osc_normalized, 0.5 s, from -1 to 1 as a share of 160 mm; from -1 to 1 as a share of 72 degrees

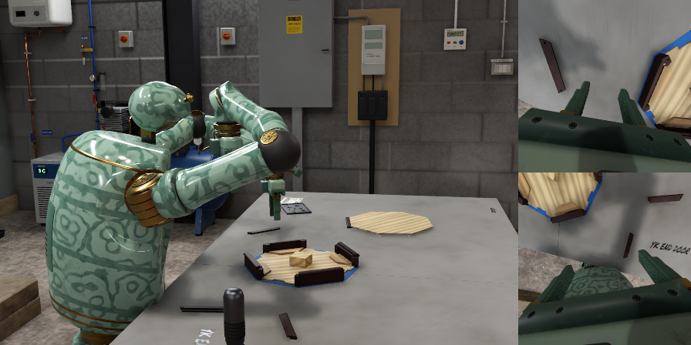R 327 -122 1050, -1 0 -100, 0 -100 0, 110. L 567 260 851, 0 -1 -100, -9 -100 1, 50. Base. Camera -20 -1606 1373, 27 94 -19, 96 -28 -2

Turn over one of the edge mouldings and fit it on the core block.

[0.000, 0.000, 0.000, 0.000, 0.000, 0.000, -1.00, 0.003, 0.591, -0.036, 0.000, 0.000, 0.204, 0.10, 0.000, 0.000, 0.000]
